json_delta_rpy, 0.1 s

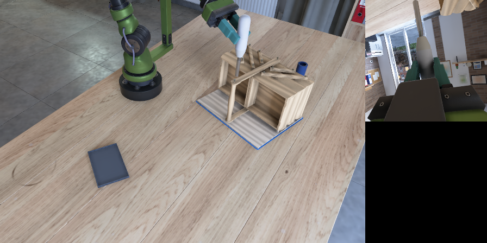R 378 36 1095, 87 -24 -43, 26 96 1, 33. Camera 708 -728 1533, -41 59 -69, 82 57 1

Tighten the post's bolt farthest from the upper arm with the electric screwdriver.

{"arm": {"position": {"x": -0.8, "y": -0.7, "z": -2.2}, "rotation": {"roll": 0.3, "pitch": 0.1, "yaw": -0.2}, "grip": 0.00}}
